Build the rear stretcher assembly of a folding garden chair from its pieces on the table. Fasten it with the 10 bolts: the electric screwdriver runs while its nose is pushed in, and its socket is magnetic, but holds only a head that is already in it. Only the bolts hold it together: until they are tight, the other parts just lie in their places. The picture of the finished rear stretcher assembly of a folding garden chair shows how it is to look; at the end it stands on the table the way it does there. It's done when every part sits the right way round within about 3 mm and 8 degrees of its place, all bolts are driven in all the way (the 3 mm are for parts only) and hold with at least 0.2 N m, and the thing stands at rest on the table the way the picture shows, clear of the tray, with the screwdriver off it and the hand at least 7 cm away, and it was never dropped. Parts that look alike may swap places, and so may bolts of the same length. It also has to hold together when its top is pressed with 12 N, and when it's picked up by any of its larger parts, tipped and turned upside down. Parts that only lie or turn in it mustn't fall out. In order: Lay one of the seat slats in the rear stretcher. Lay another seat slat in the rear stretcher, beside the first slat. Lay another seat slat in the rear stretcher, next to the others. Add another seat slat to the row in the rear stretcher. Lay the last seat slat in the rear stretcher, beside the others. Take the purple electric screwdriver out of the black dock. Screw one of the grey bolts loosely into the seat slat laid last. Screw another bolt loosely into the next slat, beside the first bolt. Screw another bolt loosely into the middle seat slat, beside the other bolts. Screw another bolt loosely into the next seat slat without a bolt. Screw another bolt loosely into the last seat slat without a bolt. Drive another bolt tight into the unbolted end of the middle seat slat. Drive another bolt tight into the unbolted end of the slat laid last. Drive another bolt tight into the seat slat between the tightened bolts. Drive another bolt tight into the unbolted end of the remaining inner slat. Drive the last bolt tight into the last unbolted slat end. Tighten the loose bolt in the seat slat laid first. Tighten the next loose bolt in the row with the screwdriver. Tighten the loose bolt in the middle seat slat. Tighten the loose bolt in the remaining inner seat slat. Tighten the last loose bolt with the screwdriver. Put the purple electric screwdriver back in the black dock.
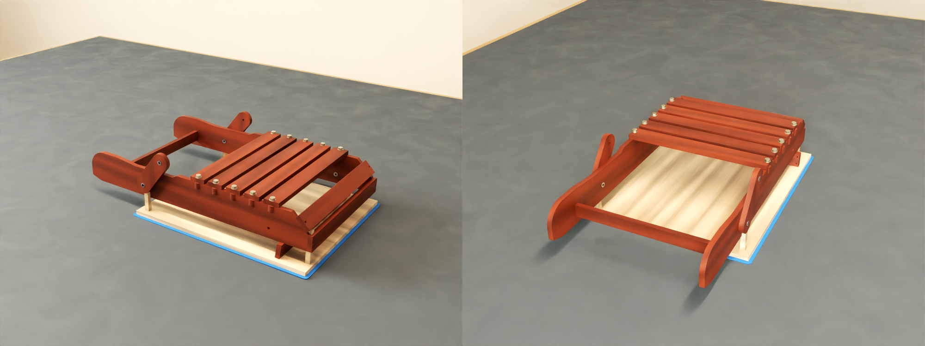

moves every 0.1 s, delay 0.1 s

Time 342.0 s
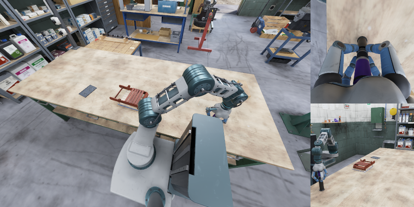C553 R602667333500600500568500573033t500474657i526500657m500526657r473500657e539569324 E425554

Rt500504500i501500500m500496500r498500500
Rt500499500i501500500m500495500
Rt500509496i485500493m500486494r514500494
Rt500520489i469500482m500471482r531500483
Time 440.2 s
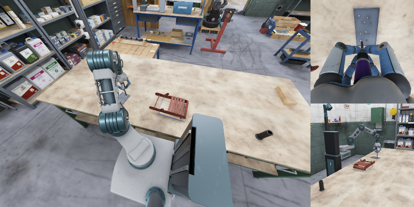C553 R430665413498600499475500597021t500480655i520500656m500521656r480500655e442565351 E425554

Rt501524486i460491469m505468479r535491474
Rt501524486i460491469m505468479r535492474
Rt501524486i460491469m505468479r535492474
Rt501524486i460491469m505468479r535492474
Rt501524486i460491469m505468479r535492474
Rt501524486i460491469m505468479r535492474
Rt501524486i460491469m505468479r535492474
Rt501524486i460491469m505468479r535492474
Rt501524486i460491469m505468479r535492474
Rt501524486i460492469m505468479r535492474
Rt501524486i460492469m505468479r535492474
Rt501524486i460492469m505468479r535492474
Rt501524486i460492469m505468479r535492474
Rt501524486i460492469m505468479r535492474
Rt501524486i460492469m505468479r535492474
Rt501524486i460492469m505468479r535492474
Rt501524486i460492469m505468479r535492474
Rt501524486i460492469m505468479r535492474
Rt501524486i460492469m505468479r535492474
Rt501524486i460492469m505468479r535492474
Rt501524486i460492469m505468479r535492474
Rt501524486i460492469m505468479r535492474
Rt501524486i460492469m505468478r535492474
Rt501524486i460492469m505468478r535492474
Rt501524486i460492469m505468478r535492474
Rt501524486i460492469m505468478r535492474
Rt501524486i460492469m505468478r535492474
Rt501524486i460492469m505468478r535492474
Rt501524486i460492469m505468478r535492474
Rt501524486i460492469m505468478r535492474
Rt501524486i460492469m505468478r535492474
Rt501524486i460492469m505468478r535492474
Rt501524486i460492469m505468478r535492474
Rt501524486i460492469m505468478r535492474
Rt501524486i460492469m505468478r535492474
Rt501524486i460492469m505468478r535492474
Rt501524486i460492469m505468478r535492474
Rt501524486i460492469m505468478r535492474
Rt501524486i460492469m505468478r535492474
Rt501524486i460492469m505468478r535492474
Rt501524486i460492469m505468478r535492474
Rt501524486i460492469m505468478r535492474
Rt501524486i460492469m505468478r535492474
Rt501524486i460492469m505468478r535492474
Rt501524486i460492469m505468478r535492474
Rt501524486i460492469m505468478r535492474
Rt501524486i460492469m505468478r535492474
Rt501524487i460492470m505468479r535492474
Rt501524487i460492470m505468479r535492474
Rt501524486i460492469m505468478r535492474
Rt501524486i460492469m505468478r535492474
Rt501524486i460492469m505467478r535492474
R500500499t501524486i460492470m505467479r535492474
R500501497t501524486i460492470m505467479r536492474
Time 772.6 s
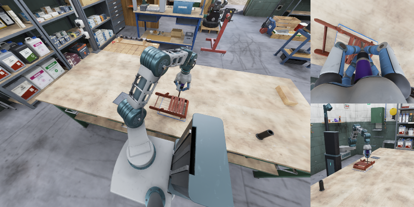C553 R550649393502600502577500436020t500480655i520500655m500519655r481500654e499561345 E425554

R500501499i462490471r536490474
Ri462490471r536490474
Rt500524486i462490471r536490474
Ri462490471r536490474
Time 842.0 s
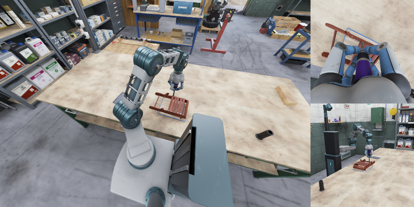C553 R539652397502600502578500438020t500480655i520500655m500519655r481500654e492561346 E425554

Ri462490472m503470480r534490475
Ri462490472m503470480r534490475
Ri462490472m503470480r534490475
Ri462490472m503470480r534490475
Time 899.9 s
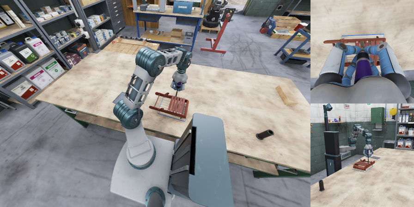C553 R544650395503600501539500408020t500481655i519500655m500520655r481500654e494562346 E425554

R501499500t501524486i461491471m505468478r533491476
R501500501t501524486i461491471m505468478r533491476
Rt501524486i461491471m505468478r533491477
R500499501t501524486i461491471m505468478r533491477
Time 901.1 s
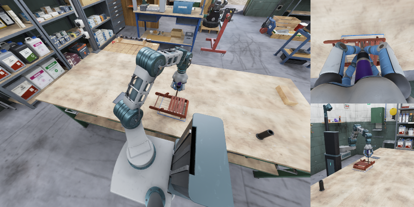C553 R545650395503600501539500408020t500481655i519500655m500520655r481500654e494562346 E425554

Rt501524486i461491471m505468478r533491477
R500501500t501524486i462491472m505468478r533491477
R500502500t501524486i462491472m505468478r533491477
R500504500t501524486i461491472m505468478r533491477
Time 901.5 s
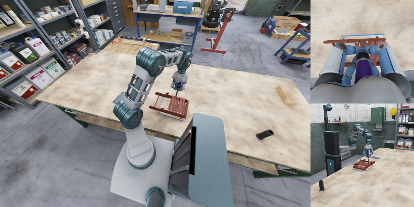C553 R545650395503600501539500408020t500481655i519500655m500520655r481500654e494562346 E425554

R500505500t501524486i461491471m505468478r533491477
R500505500t501524486i461491471m505468478r533491477
Rt501523486i462491472m505468478r533491477
Rt501523486i462491472m505468478r533491477
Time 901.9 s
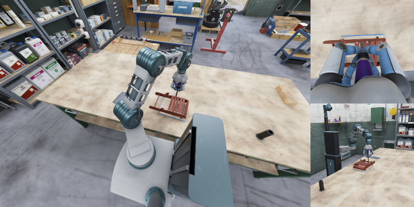C553 R545651395503600501539500408020t500481655i519500655m500520655r481500654e495563347 E425554

R499504500t501524486i462491472m505468478r533491477
Rt501524486i461491471m505468478r533491477
R500504500t501524486i462491472m505468478r533491477
Rt501524486i462491472m505468478r533491477
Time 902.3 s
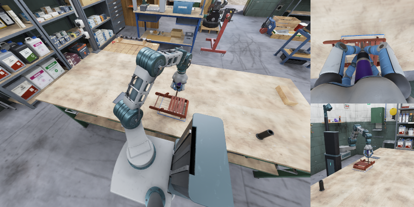C553 R545651395503600501539500408020t500481655i519500655m500520655r481500654e494563347 E425554

Rt501523486i462491472m505468478r533491477
Rt501523486i461491471m505468478r533491477
Rt501524486i461491471m505468478r533491477
Rt501524486i462491472m505468478r533491477
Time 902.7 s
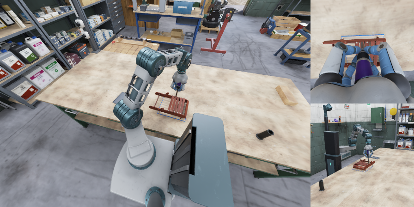C553 R545651395503600501539500408020t500481655i519500655m500520655r481500654e495563347 E425554

Rt501524486i462491472m505468478r533491477
Rt501523487i462491472m505468478r533491477
Rt501523486i461491471m505468478r533491477
Rt501524486i461491471m505468478r533491477
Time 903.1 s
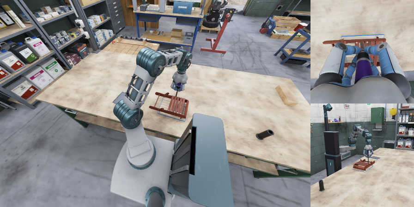C553 R545651395503600501539500408020t500481655i519500655m500520655r481500654e495563347 E425554

Rt501524486i462491472m505468478r533491477
Rt501524486i462491472m505468478r533491477
Rt501523487i462491472m505468478r533491477
Rt501523486i461491471m505468478r533491477
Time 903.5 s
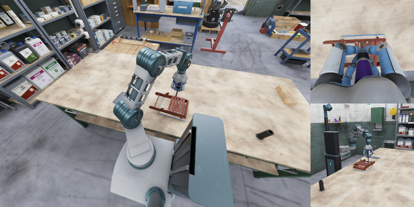C553 R545651395503600501539500408020t500481655i519500655m500520655r481500654e495563347 E425554

Rt501524486i461491471m505468478r533491477
R500504500t501524486i461491472m505468478r533491477
Rt501524486i462491472m505468478r533491477
Rt501523486i462491472m505468478r533491477
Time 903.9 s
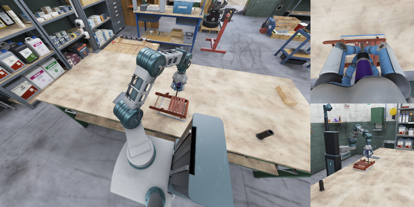C553 R545651395503600501539500408020t500481655i519500655m500520655r481500654e495563347 E425554

R500504500t501523486i461491471m505468478r533491477
Rt501524486i461491471m505468478r533491477
Rt501524486i462491472m505468478r533491477
Rt501524486i462491472m505468478r533491477
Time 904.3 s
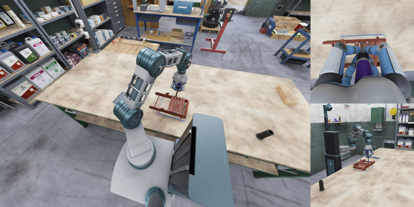C553 R545651395503600501539500408020t500481655i519500655m500520655r481500654e495563347 E425554

Rt501523486i462491471m505468477r533491476
Rt501523486i461492471m505468478r533491477
Rt501524486i461491471m505468478r533491477
Rt501524486i462491472m505468478r533491477
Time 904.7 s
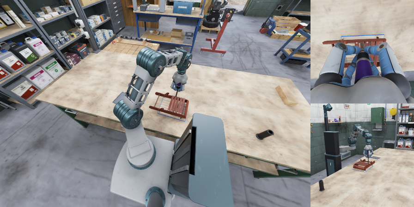C553 R545651395503600501539500408020t500481655i519500655m500520655r481500654e495563347 E425554

R500504500t501524486i462491472m505468478r533491477
Rt501523487i462491472m505468478r533491477
Rt501523487i461492471m505468478r533491477
Rt501524486i461492471m505468478r533491477
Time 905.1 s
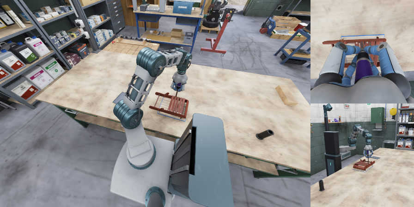C553 R545652395503600501539500408020t500481655i519500655m500520655r481500654e495563347 E425554

Rt501524486i461491472m505468478r533491477
Rt501524486i462491472m505468478r533491477
Rt501523487i462491472m505468478r533491477
Rt501523487i461492472m505468478r533491477
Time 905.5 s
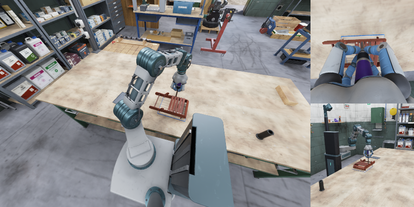C553 R545652395503600501539500408020t500481655i519500655m500520655r481500654e495563347 E425554

Rt501524486i461492471m505468478r533491477
Rt501524486i462492472m505468478r533491477
R500504500t501524486i462491472m505468478r533491477
Rt501523487i462491472m505468478r533491477
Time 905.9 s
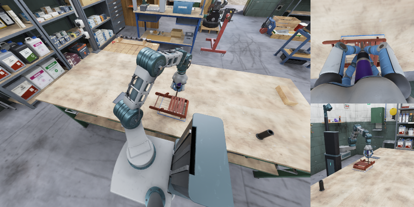C553 R545652395503600501540500408020t500481655i519500655m500520655r481500654e495563347 E425554

Rt501523487i462492472m505468478r533491477
R500503500t501523486i462492471m505468477r533491477
Rt501524486i462492472m505468478r533491477
Rt501524486i462492472m505468478r533491477
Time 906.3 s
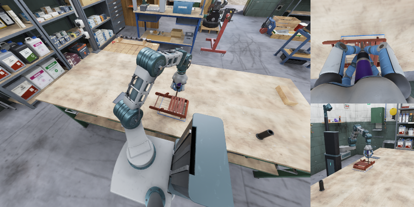C553 R545652395503600501539500408020t500481655i519500655m500520655r481500654e495563347 E425554

Rt501524486i462492472m505468478r533491477
Rt501523487i462492472m505468478r533491477
Rt501523487i462492472m505468478r533491477
Rt501524486i462492471m505468477r533491477
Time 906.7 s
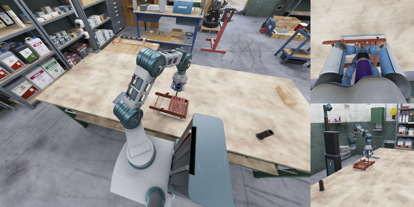C553 R545652395503600501539500408020t500481655i519500655m500520655r481500654e495563347 E425554

Rt501524486i461492472m505468478r533491477
Rt501524486i462492472m505468478r533491477
Rt501523487i462492472m505467478r533491477
Rt501523487i462492472m505467478r533491477
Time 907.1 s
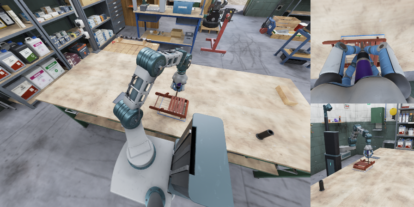C553 R545652395503600501539500408020t500481655i519500655m500520655r481500654e495563347 E425554

Rt501524486i461492471m505467477r533491477
Rt501524486i461492472m505468478r533491477
Rt501524486i462492472m505468478r533491477
Rt501523486i462492472m505467477r533491477
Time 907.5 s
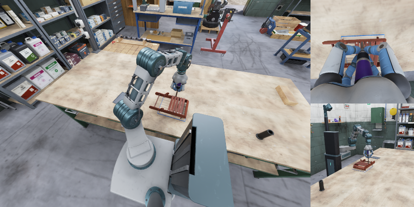C553 R545652395503600501539500408020t500481655i519500655m500520655r481500654e495563347 E425554

Rt501523487i462492472m505467478r533491477
Rt501524486i462492471m505467477r533491477
Rt501524486i461492471m505467477r533491477
Rt501524486i462492471m505467477r533491477
